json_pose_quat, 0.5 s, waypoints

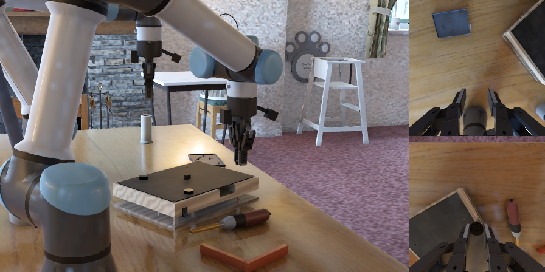R 513 -60 141, 0 0 -100, 0 -100 0, 23. L 370 328 252, -1 0 -100, -26 -97 0, 40. Camera -56 -1439 525, 32 92 -22, 95 -32 2
{"right": {"position": [0.513, -0.060, 0.141], "rotation": [0.002, 1.000, -0.001, 0.001], "gripper": 0.023}, "left": {"position": [0.370, 0.328, 0.252], "rotation": [0.000, 0.992, -0.129, -0.004], "gripper": 0.040}}

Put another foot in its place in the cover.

{"right": {"position": [0.505, -0.027, 0.123], "rotation": [0.000, 1.000, -0.001, 0.000], "gripper": 0.000}, "left": {"rotation": [0.001, 0.992, -0.129, -0.003]}}
